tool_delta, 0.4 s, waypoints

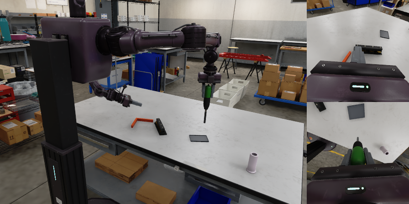R 295 377 1125, 1 100 -1, 100 -1 -5, 34. L -81 559 1438, 91 37 17, 19 0 -98, 0. Base. Camera 719, 1 35 94, 100 -2 0

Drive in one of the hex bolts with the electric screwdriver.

R497504502501501501484 L501503503500499500500 B500547500
